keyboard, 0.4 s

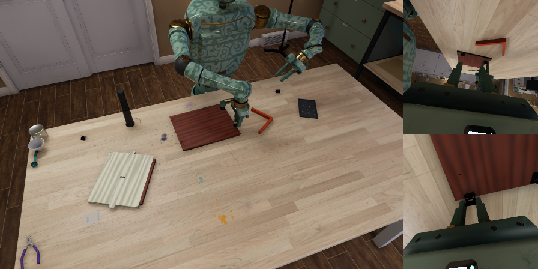R 169 976 959, 0 100 0, -33 0 94, 23. L 399 854 1169, -71 67 -24, 32 0 -95, 38. Base. Camera 1030, -1 74 67, 100 1 0

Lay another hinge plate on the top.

R> a1 f5 s1 k1 x23
